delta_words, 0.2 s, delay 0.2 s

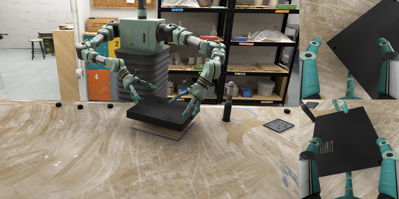R -28 498 1257, 65 64 -42, -76 47 -45, 140, tips 0 -82 147, 71 41 147, -62 34 151. L 174 507 1105, -53 83 -16, -70 -32 64, 142, tips 0 82 147, 71 -41 147, -66 -32 149. Base. Camera 641, 0 38 93, 100 -1 0

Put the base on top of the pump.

R left 15 down 5 away 10 tipnear 1 tipright 1 open 2t500500500i500500500m497502499 L right 16 down 2 near 7 ccw 1 tipleft 1t500500500m498501500 B500500500
